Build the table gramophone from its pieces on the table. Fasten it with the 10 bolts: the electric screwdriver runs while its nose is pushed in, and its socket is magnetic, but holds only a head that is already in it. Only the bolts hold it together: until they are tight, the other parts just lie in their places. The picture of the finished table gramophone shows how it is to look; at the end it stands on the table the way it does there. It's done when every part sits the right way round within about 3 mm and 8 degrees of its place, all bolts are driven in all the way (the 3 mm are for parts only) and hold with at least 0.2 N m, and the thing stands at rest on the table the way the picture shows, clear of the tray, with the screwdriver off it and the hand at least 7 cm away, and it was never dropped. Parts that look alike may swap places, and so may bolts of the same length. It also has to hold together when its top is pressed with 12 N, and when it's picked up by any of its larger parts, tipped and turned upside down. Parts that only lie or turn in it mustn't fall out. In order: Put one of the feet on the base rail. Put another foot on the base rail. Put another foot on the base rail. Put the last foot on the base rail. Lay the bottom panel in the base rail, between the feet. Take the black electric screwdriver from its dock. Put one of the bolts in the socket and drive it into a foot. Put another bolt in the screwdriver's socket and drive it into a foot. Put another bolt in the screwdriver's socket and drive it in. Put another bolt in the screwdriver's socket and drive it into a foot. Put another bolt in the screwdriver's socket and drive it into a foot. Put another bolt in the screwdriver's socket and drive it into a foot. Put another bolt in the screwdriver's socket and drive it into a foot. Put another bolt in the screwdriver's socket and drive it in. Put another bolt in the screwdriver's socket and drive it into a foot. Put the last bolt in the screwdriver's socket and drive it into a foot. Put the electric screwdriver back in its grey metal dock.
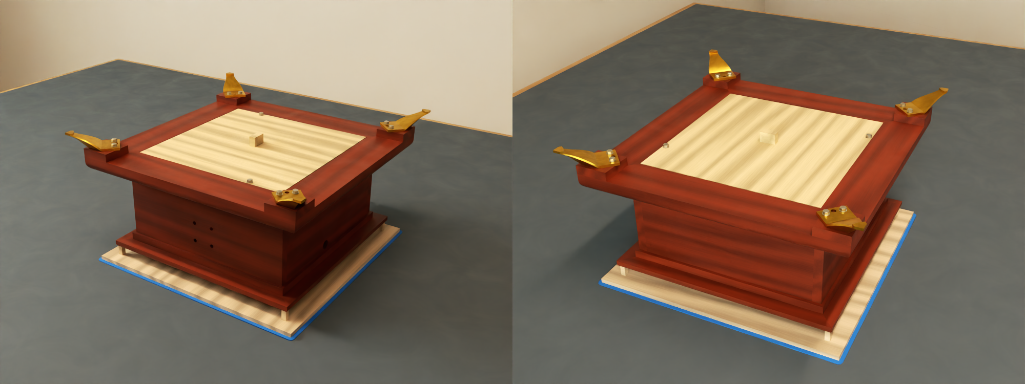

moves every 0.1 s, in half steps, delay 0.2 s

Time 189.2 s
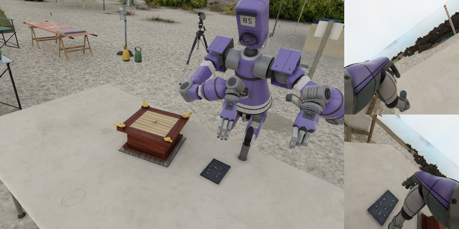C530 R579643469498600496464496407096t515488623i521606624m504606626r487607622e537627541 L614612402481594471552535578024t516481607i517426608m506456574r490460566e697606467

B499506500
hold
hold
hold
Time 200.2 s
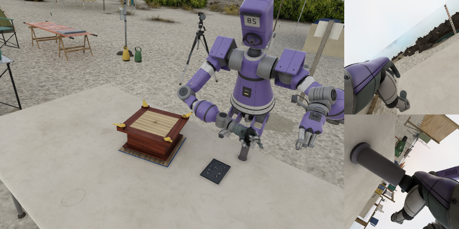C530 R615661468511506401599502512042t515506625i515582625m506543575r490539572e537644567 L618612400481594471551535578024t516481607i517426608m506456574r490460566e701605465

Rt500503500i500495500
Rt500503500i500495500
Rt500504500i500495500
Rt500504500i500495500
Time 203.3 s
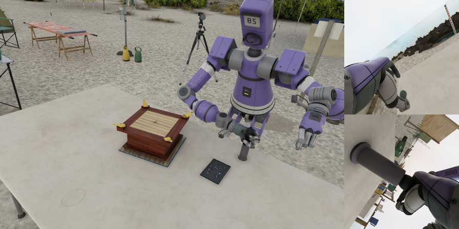C530 R615661468511506401599502512000t515533623i518543623m506543574r490539572e537644567 L618612400481594471551535578024t516481607i517426608m506456574r490460566e701605465

Rt502514496m500500497
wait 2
R501492498t503523491i502482489
R504480498t505532486i504474482
R504468498502500501500t506532485i505473481
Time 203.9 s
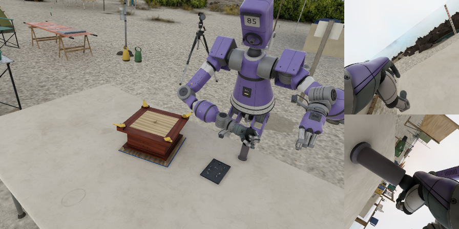C530 R615661468511506401599502511000t515534623i520542623m506543574r490539572e537644567 L618612400481594471551535578024t516481607i517426608m506456574r490460566e701605465

R504460498t507533485i505475483
R503450499t509533485
R503440499502498501500
R501432498t510533484
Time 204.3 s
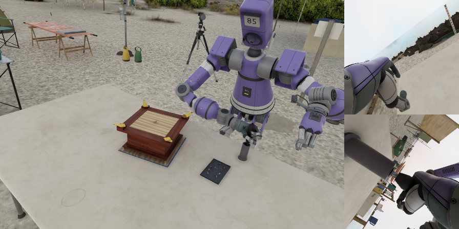C530 R616655467511506401599502511000t511535623i519541622m506543574r490539572e534638563 L618612400481594471551535578024t516481607i517426608m506456574r490460566e701605465

R501426498t511533484
R501434498
R500452500
R499470502
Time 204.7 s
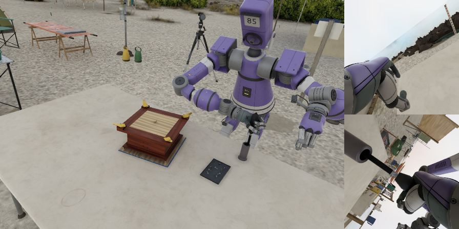C530 R616640467512506401599503512000t511536623i519541622m506543574r490539572e527624555 L618612400481594471551535578024t516481607i517426608m506456574r490460566e701605465

hold
R500498500t512533484
Ri505476484
hold
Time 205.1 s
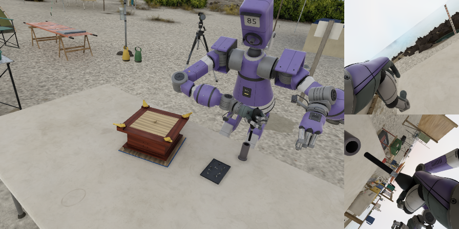C530 R616633467512507401599503512000t512536623i519541622m506543574r490539572e525618552 L618612400481594471551535578024t516481607i517426608m506456574r490460566e701605465

hold
Rt512533484
hold
Rt513533484
hold
hold
Rt513534483
hold
hold
hold
hold
Rt514534483
hold
Ri505476485
hold
hold
hold
hold
Rt514534482
hold
hold
hold
Rt515534482
hold
Rt515535482
hold
hold
hold
hold
Ri505476485
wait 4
Rt515535481
Ri505477485
hold
hold
hold
Rt515535482
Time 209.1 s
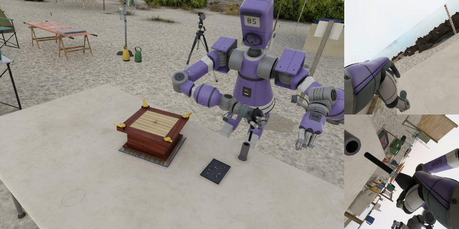C530 R616633467512506401599503512000t514536623i518543623m506543574r490539572e525618552 L618612400481594471551535578024t516481607i517426608m506456574r490460566e701605465

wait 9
R500498500503500499500
R492484502504502500500
R483470506504504500500
R453468514510512499500
R424472524515518497500i505476485
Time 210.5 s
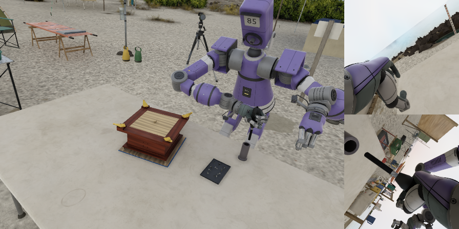C530 R615631467511508401599502511000t515536623i518543623m506543574r490539572e524616552 L618612400481594471551535578024t516481607i517426608m506456574r490460566e701605465

R408474528518522497500t514536481
R407474530520524498500
R404474528519526499500t514535481e464424563
R404474526519526499500
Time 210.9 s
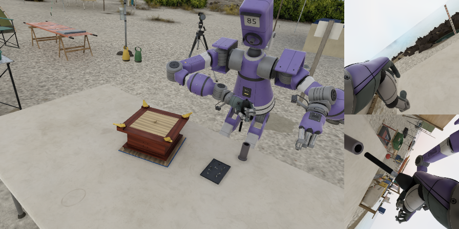C530 R598626472498518402600500498000t515536623i518544623m506543574r490539572e516605560 L618612400481594471551535578024t516481607i517426608m506456574r490460566e701605465

R402472527517526498500
R402474527514526499500
R404476526512528500500e492444571
R405476524511530501500
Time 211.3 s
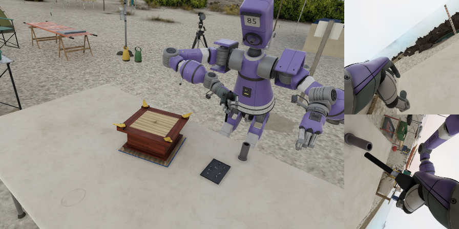C530 R576620478480530407598500479000t515536623i518544623m506543574r490539572e509590575 L618612400481594471551535578024t516481607i517426608m506456574r490460566e701605465

R403476525511530501500
R406480527509528500500
R404478528505530503500
R404478528504530505500
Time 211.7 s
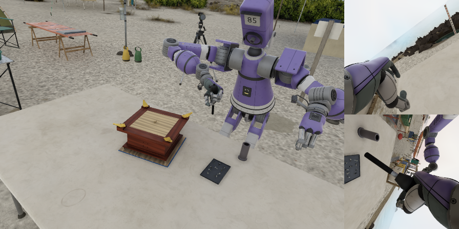C530 R557616484462535414592503461000t515536623i518544623m506543574r490539572e508580591 L618613400481594471551535578024t516481607i517426608m506456574r490460566e701605466

R404480528504528505500
R403482530501528505500
R404484528498530508500
R403484525498530508500e510504538
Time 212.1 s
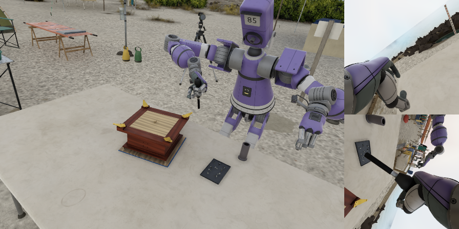C530 R533611491442535426580507440000t515536623i518544623m506543574r490539572e510577605 L618612400481594471551535578024t516481607i517426608m506456574r490460566e701605466

R403482525497530510500 Le499506497
R403480525496528511500e510506531
R404480526494526510500
R404476526490526513500
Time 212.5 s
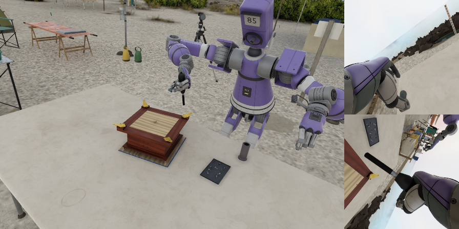C530 R510608498425529440564510424000t515536623i518544623m506543574r490539572e512579614 L618613400481594472552534579024t516481607i517426608m506456574r490460566e701605466

R405486529492526514500
R406478527491524516500
R409478526489522515500
R416484521490520513500
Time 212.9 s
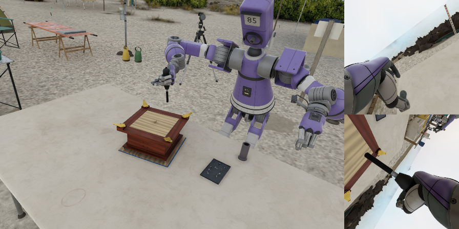C530 R492603503414519452550510414000t516536623i518544623m506543574r490539572e514581620 L618612400481594471551535578024t516481607i517426608m506456574r490460566e701605466

R438488515492516509500
R460492509496510507500
R482496503
R495500501500502500500
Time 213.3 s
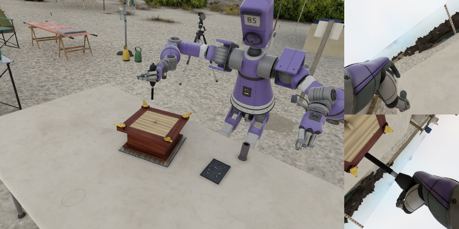C530 R473599508407507464536508407000t516536623i518544623m506543574r490539572e514583621 L618612400481594471551535578024t516481607i517426608m506456574r490460566e701605466

hold
hold
R501498498499500497500
R502496501 L500496500e497508498
R501482503 L502482501
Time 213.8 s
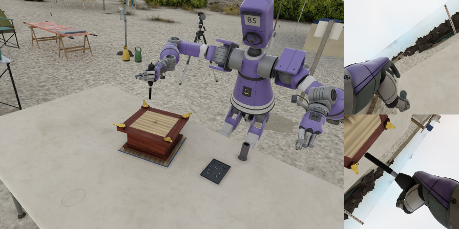C530 R471599509406505466534508406000t516536623i518544623m506543574r490539572e514583621 L618612400481594471551535578024t516481607i517426608m506456574r490460566e701605466

R501460503500500500500 L502460501499500502500e487492502
R501444503 L502444501e483476509
R502444501498500499500e506478501 L500446500e483468513
R500466500 L500466500e483474513
